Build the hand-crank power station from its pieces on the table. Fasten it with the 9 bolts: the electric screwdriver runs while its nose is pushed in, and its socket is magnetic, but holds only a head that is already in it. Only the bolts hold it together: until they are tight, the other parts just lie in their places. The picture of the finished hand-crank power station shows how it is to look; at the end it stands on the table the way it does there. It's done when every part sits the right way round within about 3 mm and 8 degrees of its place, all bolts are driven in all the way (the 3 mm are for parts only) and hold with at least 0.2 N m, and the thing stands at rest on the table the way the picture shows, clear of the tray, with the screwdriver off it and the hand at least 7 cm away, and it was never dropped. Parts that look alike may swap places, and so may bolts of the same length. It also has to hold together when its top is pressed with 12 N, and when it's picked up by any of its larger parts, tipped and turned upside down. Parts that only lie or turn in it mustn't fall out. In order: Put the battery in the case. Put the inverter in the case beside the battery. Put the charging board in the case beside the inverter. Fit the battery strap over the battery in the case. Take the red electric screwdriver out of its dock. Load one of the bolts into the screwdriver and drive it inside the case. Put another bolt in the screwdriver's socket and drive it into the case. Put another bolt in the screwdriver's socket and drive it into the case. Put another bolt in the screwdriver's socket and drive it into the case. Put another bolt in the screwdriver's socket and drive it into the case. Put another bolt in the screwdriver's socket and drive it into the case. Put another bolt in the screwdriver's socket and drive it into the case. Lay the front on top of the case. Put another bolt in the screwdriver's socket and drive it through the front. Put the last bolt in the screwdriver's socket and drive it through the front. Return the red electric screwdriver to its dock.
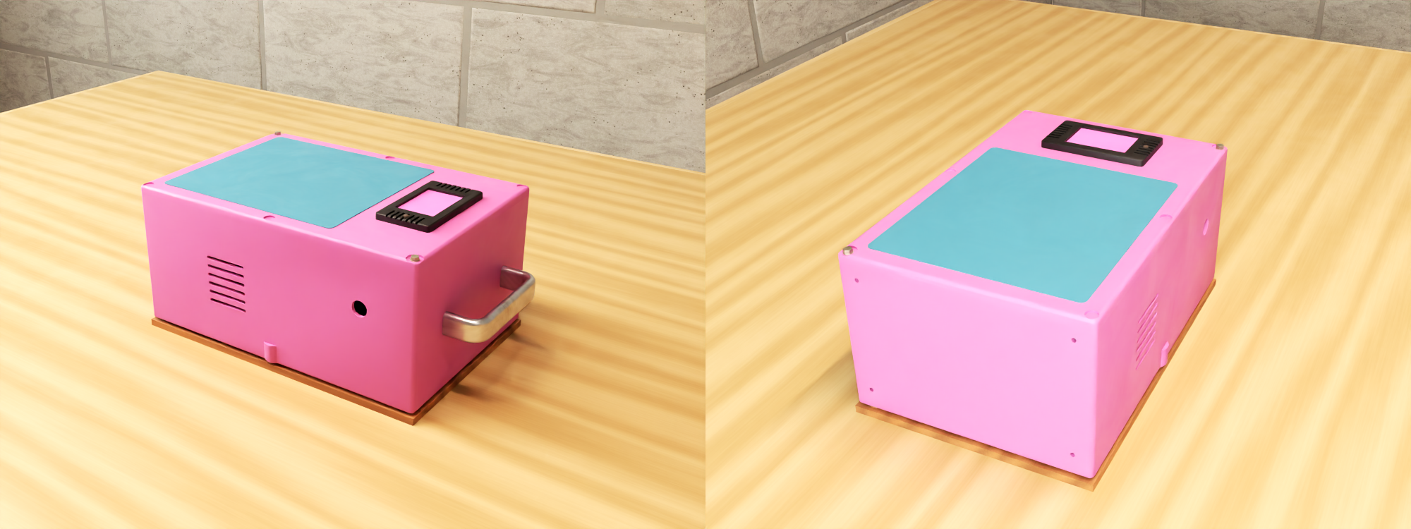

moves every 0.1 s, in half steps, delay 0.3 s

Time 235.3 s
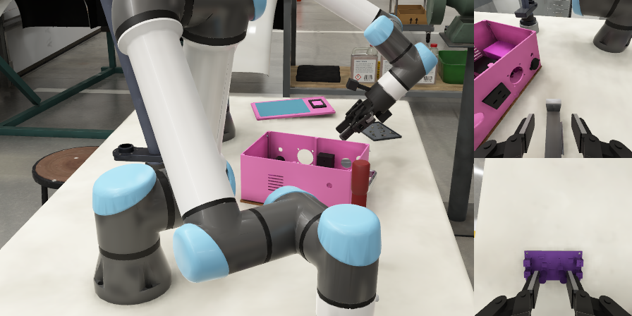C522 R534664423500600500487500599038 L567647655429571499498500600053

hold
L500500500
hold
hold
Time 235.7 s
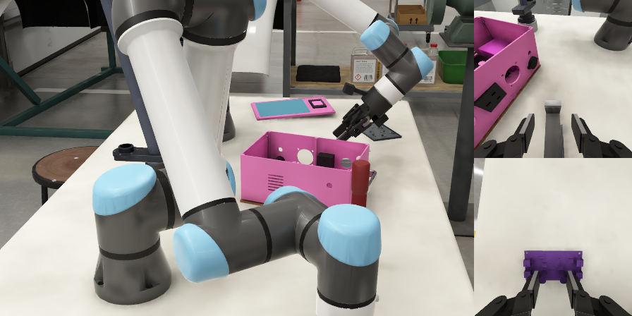C522 R534664423500600500487500599038 L566648655430571499499500600053

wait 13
R501494503
R502474505
R505450510500502500500
R509432522
R517422536500504500500
R522420549500506500500
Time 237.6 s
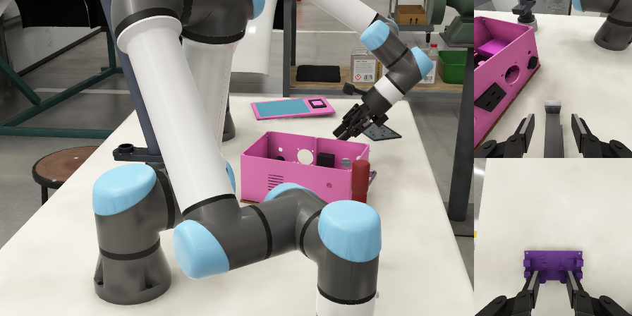C522 R535660423500600500488500599038 L566648655430571499498500600053

R527424559502506501500
R528424562502506501500
R529426564502506501500
R531426567502506501500
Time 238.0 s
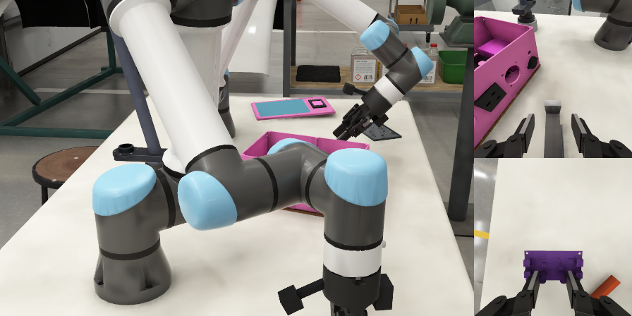C522 R538644432500600499491501600038 L566648655430571499498500600053

R527432570502506501500
R528436574503506499500
R528440579503506499500
R529444583502508501500
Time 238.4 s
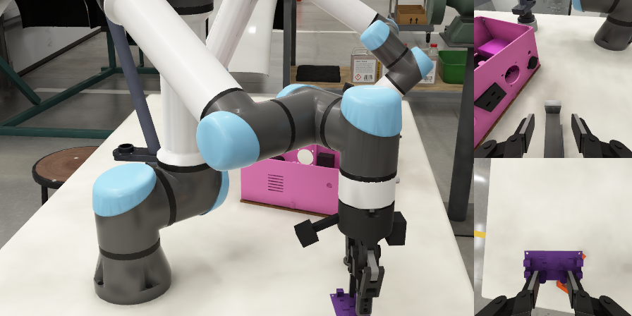C522 R545627447500600499496501600038 L566648655430571499499500600053

R527450587502508501500
R528454591502508501500
R524460590502508501500
R523464594502508501500
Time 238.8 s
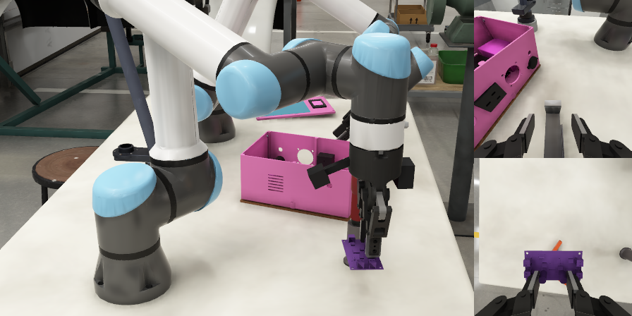C522 R551615465500600500501500600038 L566648655430571499499500600053

R520468595502508501500
R520470597503508499500
R518474596503506499500
R514478599502508501500
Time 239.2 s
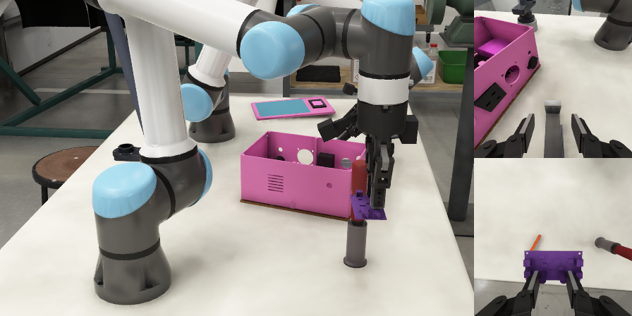C522 R555606485500600500507500600038 L566648655430571499499500600053

R513480599502508501500
R510486600503508499500
R509490603501508498500
R507494603502508501500
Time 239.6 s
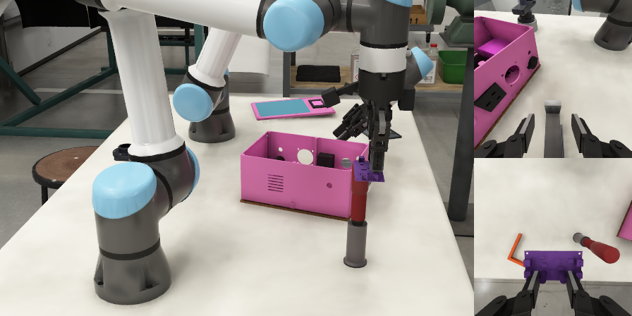C522 R559600507500600500513500599038 L566648655430571499499500600053

R505496602502508501500
R502502605503508499500
R498508602503508499500
R495512599502508501500
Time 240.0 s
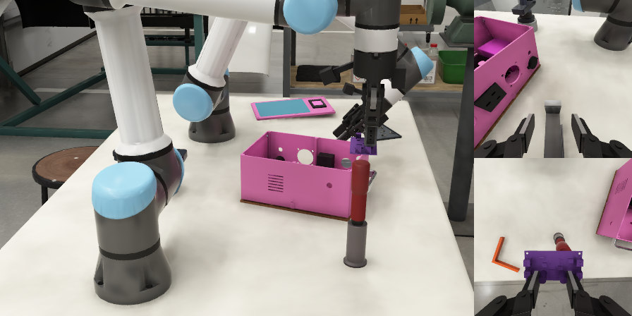C522 R560598530500600500519500598038 L566648655430571499499500600053

R493514600502508501500
R491518599503508499500
R489524598501508498500
R487534593501508498500
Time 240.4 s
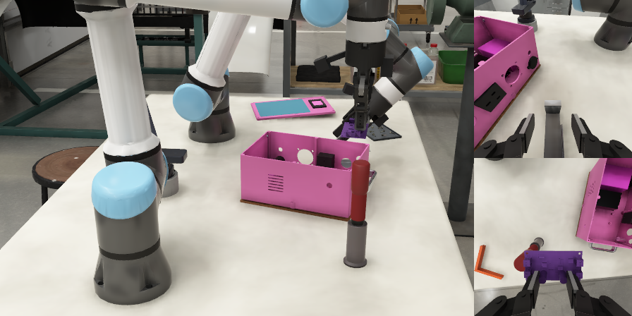C522 R559600552500600500525500597038 L566648655430571499499500600053

R485544593502508501500
R482550589502506501500
R482554583503506499500
R483560581503506499500
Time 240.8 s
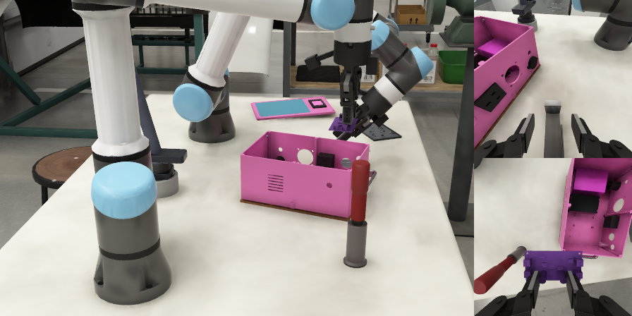C522 R556606573500600500532500595038 L566648655430571499499500600053

R483564575502506501500
R483570568500506500500
R486572555501506498500
R491574537
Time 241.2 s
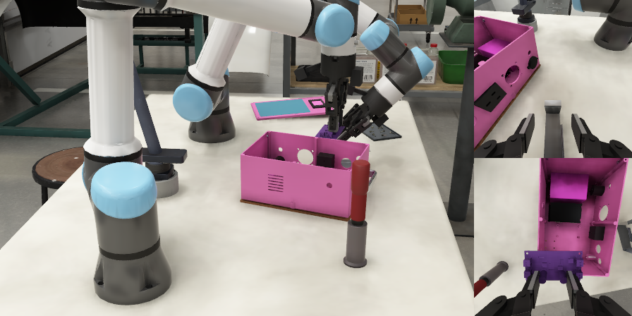C522 R552618592500600500536500593038 L566648655430571499498500600053

R496568522
R499554508
R499536502
R500516500
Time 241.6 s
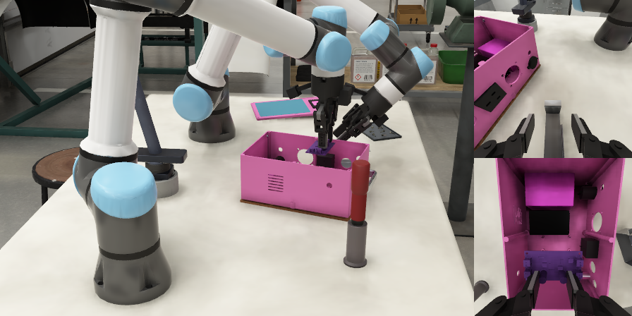C522 R549634603500600500539500592038 L566648655430571499498500600053

R501506498
hold
hold
hold
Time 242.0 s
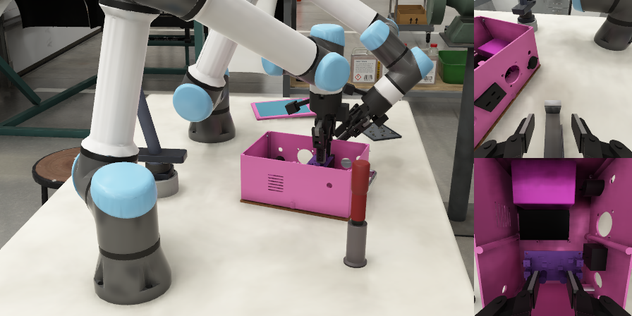C522 R549640603500600500539500592038 L566648655430571499498500600053

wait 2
R500504500
R499522502
R499540502
R499550502
R499548502
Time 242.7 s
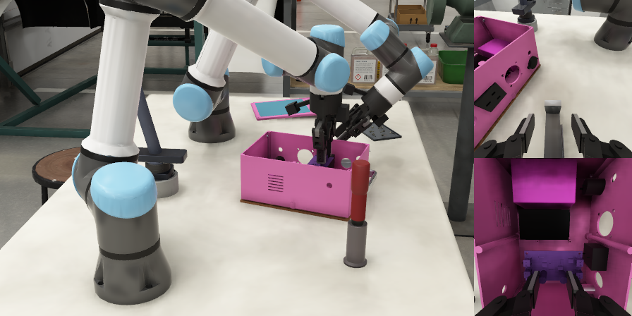C522 R549641603500600500539500592038 L566648655430571499498500600053

R497552501
R500544500
R498536499
R500522500
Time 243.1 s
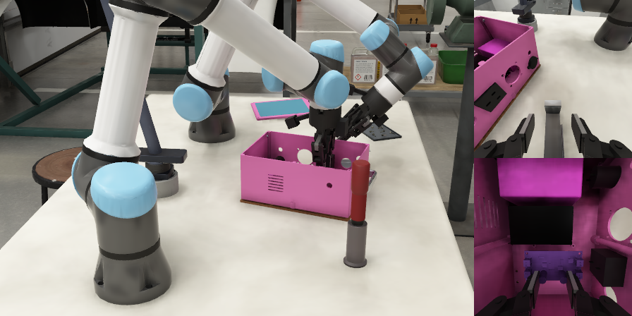C522 R549652604500600500539500592038 L566648655430571499498500600053

R500516500
R500510500
hold
hold
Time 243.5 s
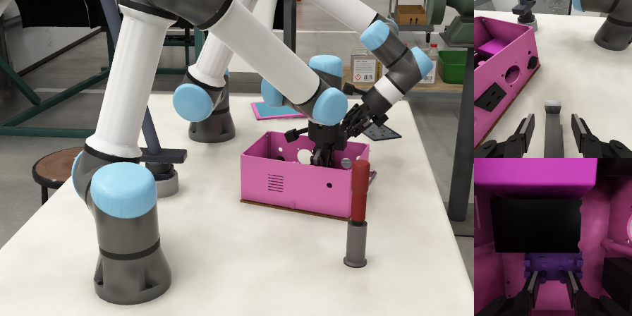C522 R549659604500600500539500592038 L566648655430571499498500600053

hold
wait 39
R500504500500500500515
R500504500500500500507 L489510500
L475524499
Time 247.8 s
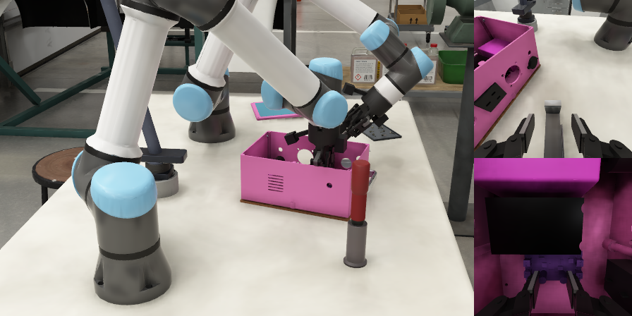C522 R549659604500600500539500592038 L566648655430571499498500600053

L470528500
R500502500 L477524500500500500500
R500488500 L481518499
R500470500 L485514501
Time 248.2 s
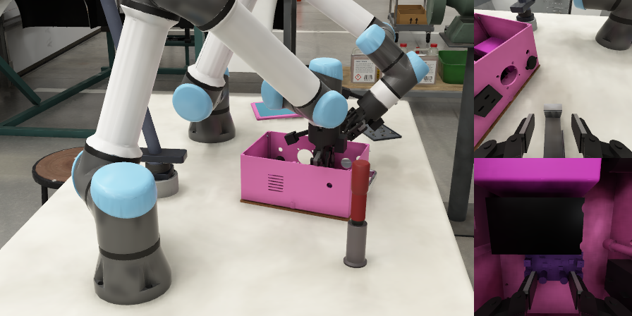C522 R549660604500600500539500592045 L562652655429571499499500600053

R500448500 L487512500
R500432500 L489512500
R500426500 L491508501
R500426500 L494506500
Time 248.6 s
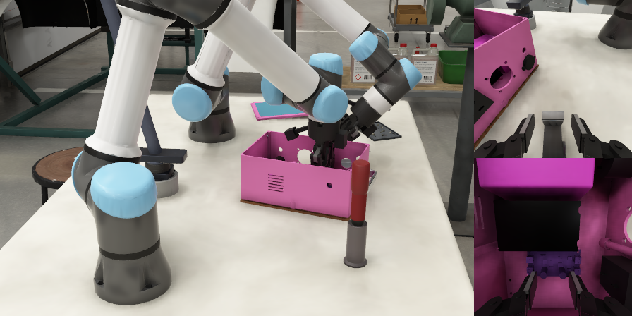C522 R549653603501600500539500592045 L558655655429571499499500600053

R500428500 L496504500
R500438500 L497502501500500500466
R500448500
R500466500
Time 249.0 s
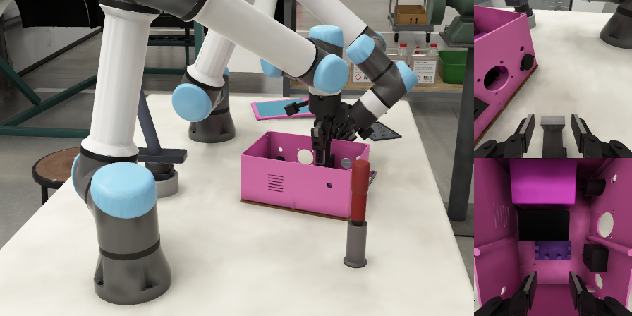C522 R549637603501600500539499592045 L556657655429571499499500600053

R500480500
hold
hold
hold
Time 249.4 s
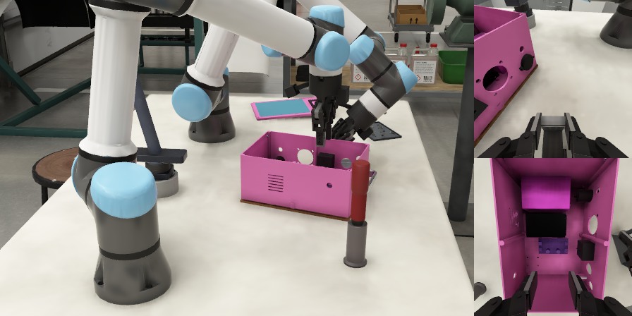C522 R549629603501600500539500592045 L556657655429571499498500600032

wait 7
R503496497500504504507
R510486491502510511500
R515478482503514520500
R519470477505518525500
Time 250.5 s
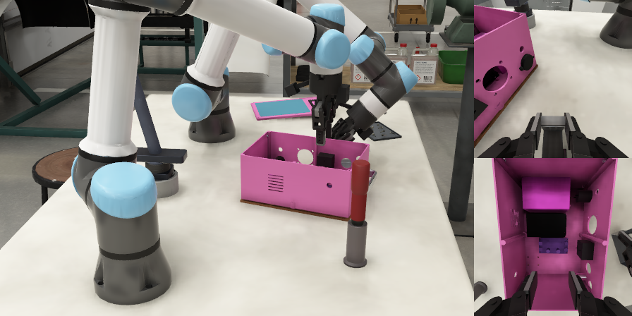C522 R549629603500600500539500592045 L556657655429571499499500600032

R520468475507520528500 L501488498
R520468475506520530500 L502464494499500497500
R520468475506520530500 L511444483495498492500
R522468476506520530500 L521436465489496483500
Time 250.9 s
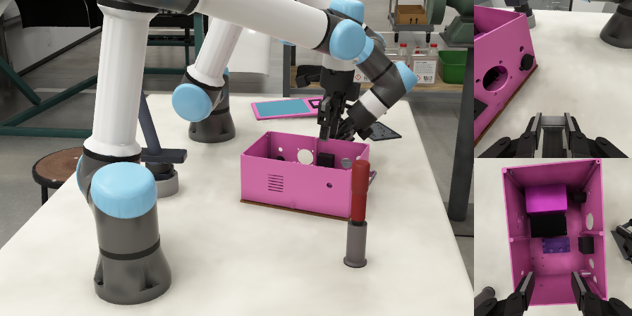C522 R552623599485599504550504587052 L556657655429571499499500600032

R522468476508520531500 L529442451486494475500
R522468476508522531500 L532452442483494470500
R522468476506520530500 L534460438481494470500
R522468474506520530500 L534464436480492469500
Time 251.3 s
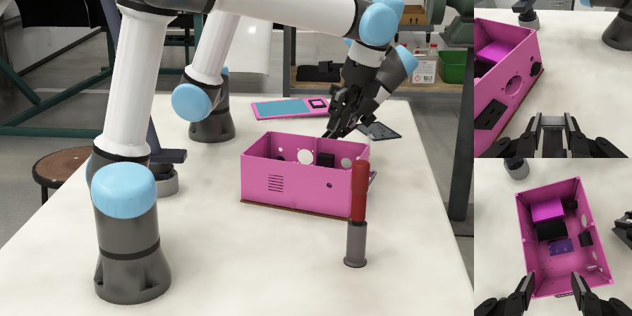C522 R557616594465593513561512579052 L560645649437577494497506600032

R522468474506520530500 L534466436475492469500
R522470476506520530500 L532466437475494469500
R522468476508522531500 L527462438475496469500
R521468478508520531500 L523460438474496471500
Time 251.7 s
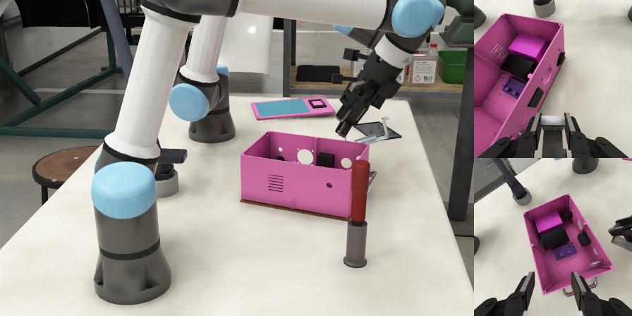C522 R562609589449583524569522569052 L567636635456587480495520598032

R522468476506520530500 L519456439473498471500
R522468476506520530500 L514454439473498471500
R522466476508520531500 L510450440472500472500
R524468477508520531500 L504448442472502472500
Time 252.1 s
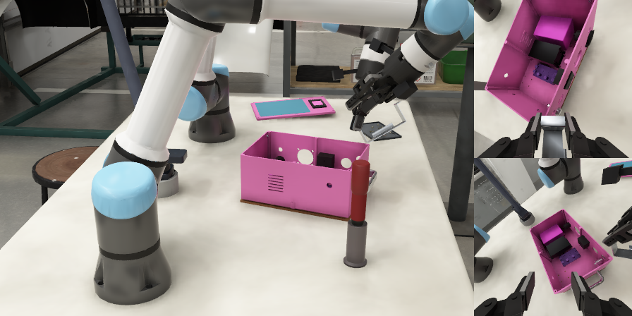C522 R566602584437569536573535559052 L573627622476590463499538592032

R524468477508520531500 L501448445471502474500
R524468475508520531500 L494448447469504474500
R522468476508520531500 L486448450469506474500
R522468476508520531500 L481448454471506474500
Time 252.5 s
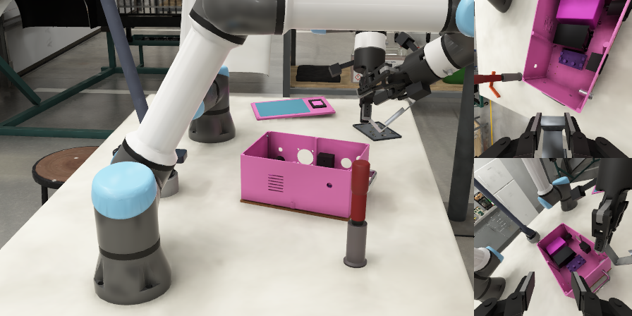C522 R571595578431553549572548550052 L575616609494584445510555583032

R524468475508520531500 L473450458470508476500
R526468476508520531500 L466452460470510476500
R520470482508520531500 L462458465470510476500
R509472493507520528500 L456466469470510476500
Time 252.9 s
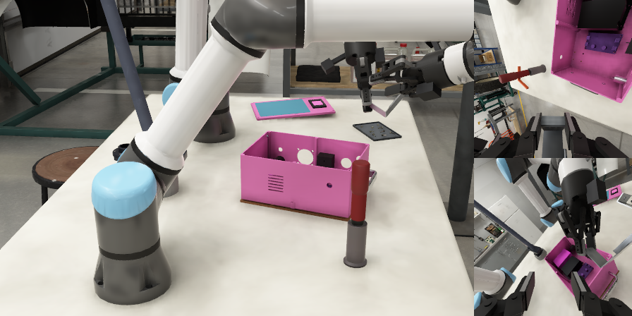C522 R576587573430535562568561541052 L571604598506570429525568569032

R496480505507516522500 L448474472470512476500
R485492518504508512500 L444482477473514479500
R485500518 L447490482477514483500
L458496487482510485500
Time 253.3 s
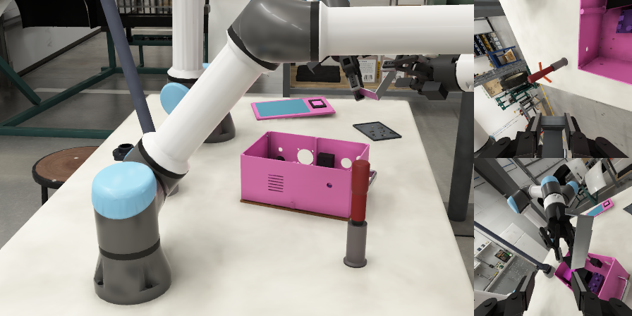C522 R579581570435518574560572535052 L562595590512552415543574551032

L471500491488508491500
hold
L500502500498502499500
L502500501
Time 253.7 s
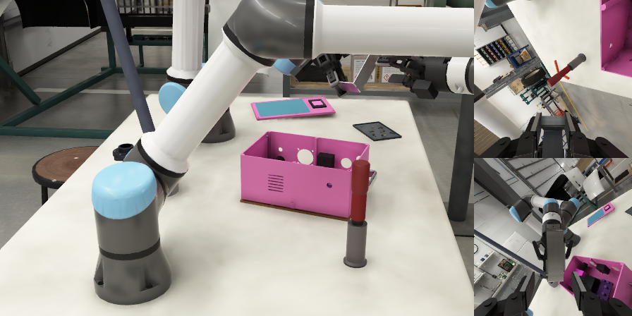C522 R577581573436515576558574534052 L552593587511537408557574536032

hold
L500500500
hold
hold
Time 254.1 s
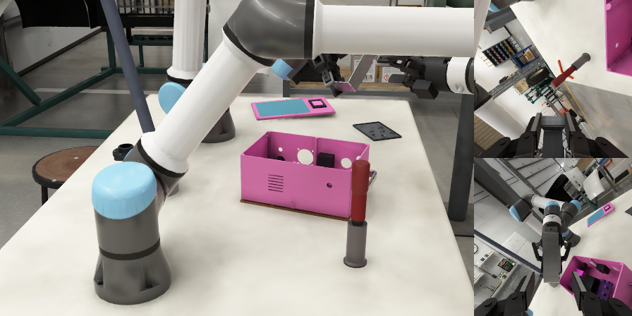C522 R577581573436515575558574534052 L551593587509536407558574534032

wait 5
R499500502
R488500515
R476502530502500501500
R469502538
R468504539
R471502532
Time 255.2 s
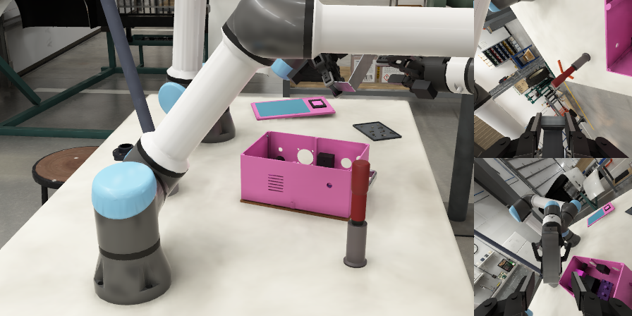C522 R575581575436515575558574535052 L551593587509536407558574534032

R478504526
R487502517
R493502508
R497500503
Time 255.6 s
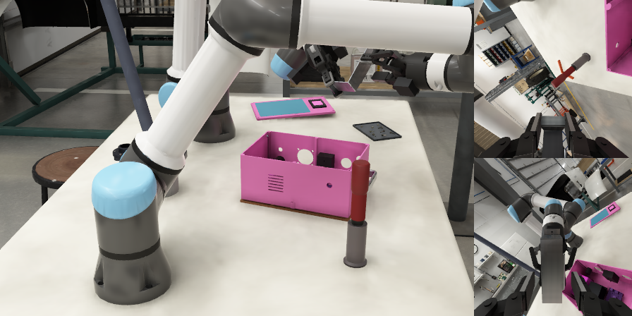C522 R569581583436514576557574535052 L551593587509536407558574534032

R499498502501500498471
hold
R500500500500500500500
hold
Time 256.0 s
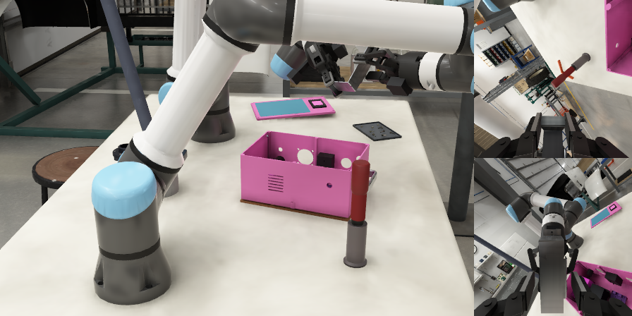C522 R567582585436514576557574535052 L551593587509536407558574534032

hold
hold
hold
hold
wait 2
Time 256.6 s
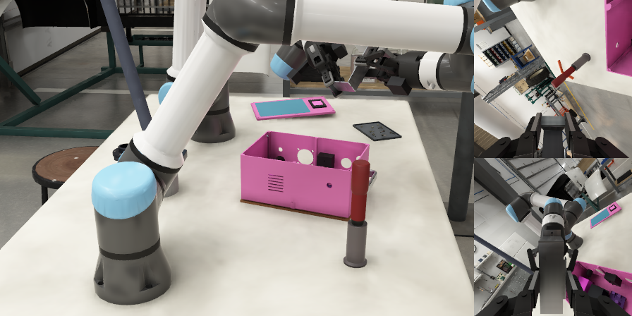C522 R567582585436514576558574535036 L551593587509536407558574534032

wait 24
L502500501500500500520
hold
hold
hold
hold
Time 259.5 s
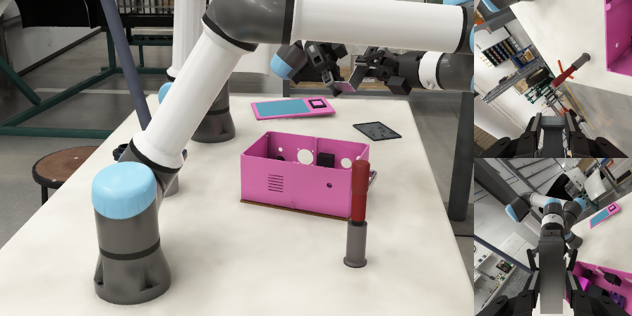C522 R567582585436514576558574535036 L551593587510536407558574535040

hold
L499500502
L497492520
L495484543
L497480561500496504500
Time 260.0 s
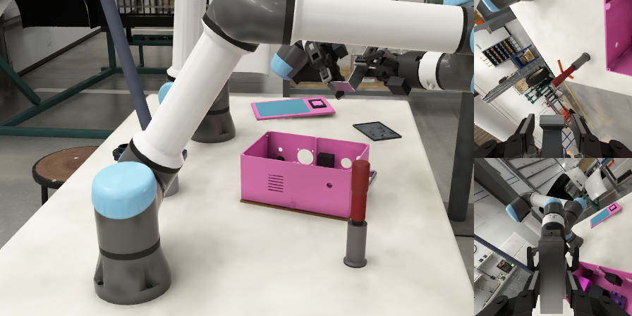C522 R567582585436514576558574535036 L551593587509536407558574534052

R497502501498500499500 L502484569502492511500
R486510508491502495500 L510498559504486518500
R472520517482502491500 L516510549504480525500
R464530523473504486500 L521518542505478527500
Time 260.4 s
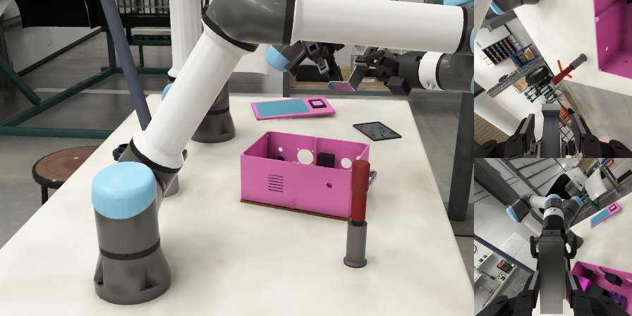C522 R567582585436514576558574535036 L551589599511536407554576536052

R456536526468504484500 L521522540504476529500
R454536526466504481500 L522520538504476529500
R454534526465504480500 L522520538505476527500
R452534525465502480500 L524518539505476527500
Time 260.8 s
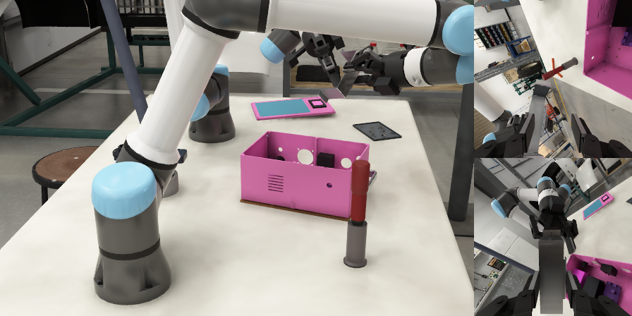C522 R559588589439532573564574521036 L555593609518541410531584544052

R452536525466502481500 L524518539504474529500
R452536525466504481500 L523518541504474529500
R454534528465504480500 L521520540505474527500
R455534528465504480500 L521520540503474527500
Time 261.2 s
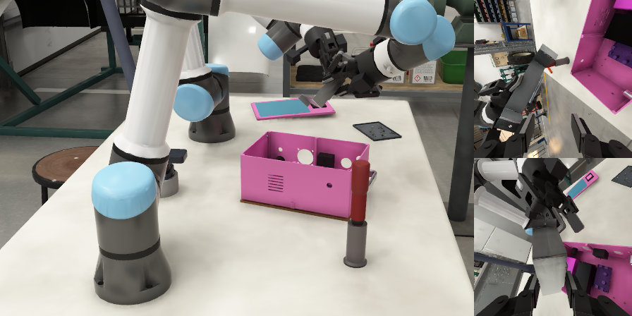C522 R549596595446555564573568502019 L560597618524547415504587549052

R512490492509500505500 L493494489498506493500
L485486471499518480500
hold
R499500504 L500498500
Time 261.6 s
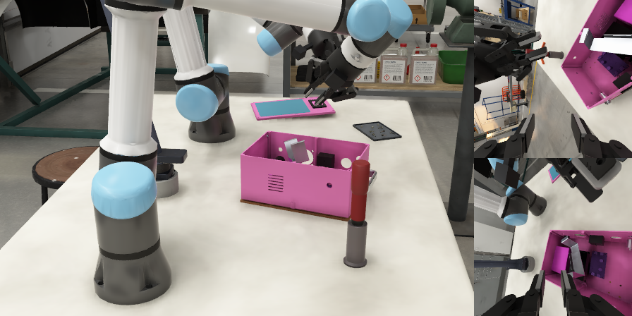C522 R544600598451566557577563493023 L562599622527550418490586549052

hold
hold
R501498498
hold
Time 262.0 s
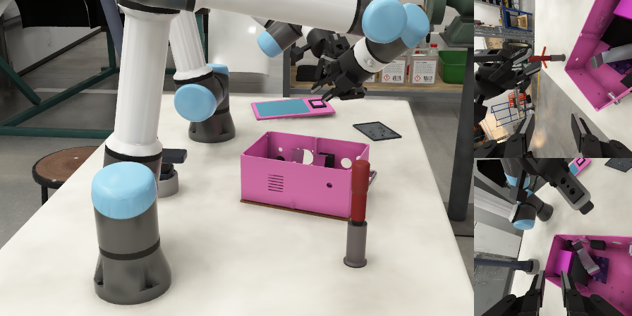C522 R546599597450563559576565496023 L561598621526550417494586550052

R500500500
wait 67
R502504501501498498529 L501500503501498503500
R507516498502492490500 L505502517505492508500
R511532498501484481500 L509502533510484512500
R513542499500478477500 L512504543513478516500
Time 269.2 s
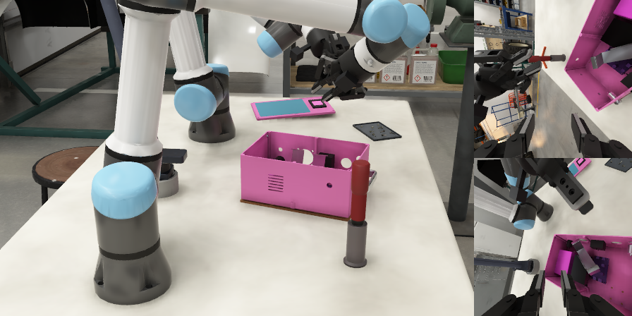C522 R546599597450563559576565496023 L561598621526550417494586550052

R516550497502474473500 L514504550516474519500
R518550496502476471500 L513504552518474521500
R520552497500476470500 L514502554518474521500
R518550498500476470500 L515502552518474520500
